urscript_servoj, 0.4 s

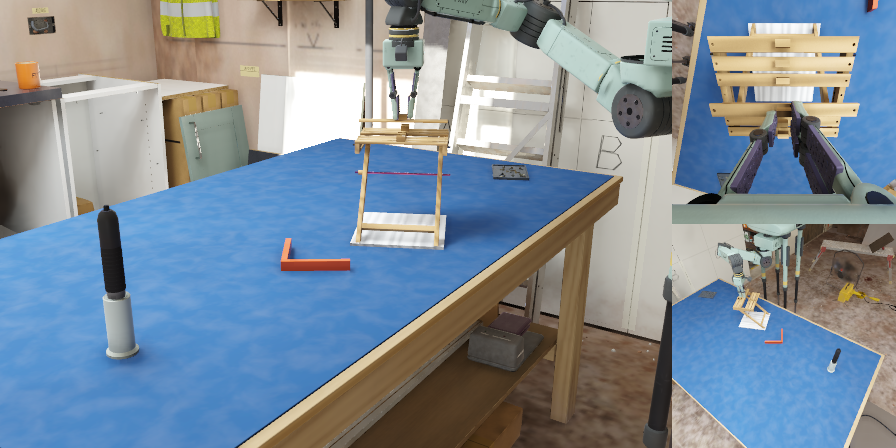R joints 30 114 -78 93 -65 100 -49, 689 178 257, -1 0 -100, 90 44 -1, 17. Torso joints 615. Base. Camera -122 1554 529, 56 -77 -32, -81 -58 -1
servoj([0.5254, 1.9849, -1.3572, 1.6188, -1.1358, 1.7507, -0.8507])
rq_move(219)
set_torso([0.615])
set_base([0.000, 0.000, 0.0000])

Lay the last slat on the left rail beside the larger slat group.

servoj([0.5108, 1.9843, -1.3589, 1.6300, -1.1320, 1.7413, -0.8255])
rq_move(231)
